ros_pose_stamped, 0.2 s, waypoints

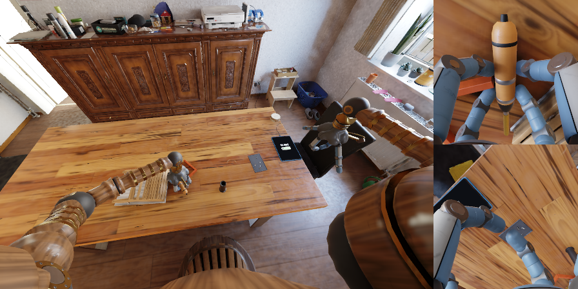R 517 -632 317, 1 -1 -100, -9 100 -1, 9, tips 0 -15 163, 146 0 158, 0 14 163, -146 0 158. L 562 171 19, -5 9 -99, -96 28 8, 40, tips 0 30 177, 30 -2 177, 2 -29 177, -29 2 177. Base. Camera 111 -14 990, 61 -9 -79, -14 -99 0
right_pose: {position: {x: 0.5174, y: -0.6322, z: 0.3172}, orientation: {x: -0.044, y: 0.999, z: -0.004, w: 0.003}}
right_gripper: {position: 0.0090}
right_thumb: {thumb_x: 0.0000, thumb_y: -0.0145, thumb_z: 0.1627}
right_index: {index_x: 0.1459, index_y: -0.0001, index_z: 0.1577}
right_middle: {middle_x: 0.0005, middle_y: 0.0141, middle_z: 0.1626}
right_ring: {ring_x: -0.1459, ring_y: -0.0001, ring_z: 0.1577}
left_pose: {position: {x: 0.5616, y: 0.1708, z: 0.0190}, orientation: {x: -0.596, y: 0.801, z: 0.051, w: 0.006}}
left_gripper: {position: 0.0396}
left_thumb: {thumb_x: 0.0000, thumb_y: 0.0300, thumb_z: 0.1772}
left_index: {index_x: 0.0299, index_y: -0.0024, index_z: 0.1770}
left_middle: {middle_x: 0.0024, middle_y: -0.0292, middle_z: 0.1767}
left_ring: {ring_x: -0.0287, ring_y: 0.0023, ring_z: 0.1768}
base: {forward: 0.0000, left: 0.0000, turn_left: 0.000}

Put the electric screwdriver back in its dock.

right_pose: {position: {x: 0.5175, y: -0.6321, z: 0.3172}, orientation: {x: -0.044, y: 0.999, z: -0.003, w: 0.003}}
right_gripper: {position: 0.0092}
right_thumb: {thumb_x: 0.0000, thumb_y: -0.0146, thumb_z: 0.1628}
right_index: {index_x: 0.1460, index_y: -0.0001, index_z: 0.1578}
right_middle: {middle_x: 0.0004, middle_y: 0.0144, middle_z: 0.1628}
right_ring: {ring_x: -0.1459, ring_y: -0.0002, ring_z: 0.1579}
left_pose: {position: {x: 0.5617, y: 0.1711, z: 0.0214}, orientation: {x: -0.596, y: 0.801, z: 0.051, w: 0.006}}
left_gripper: {position: 0.0246}
left_thumb: {thumb_x: 0.0000, thumb_y: 0.0166, thumb_z: 0.1708}
left_index: {index_x: 0.0109, index_y: 0.0026, index_z: 0.1679}
left_middle: {middle_x: -0.0011, middle_y: -0.0111, middle_z: 0.1680}
left_ring: {ring_x: -0.0116, ring_y: -0.0027, ring_z: 0.1688}
base: {forward: 0.0000, left: -0.0001, turn_left: 0.000}
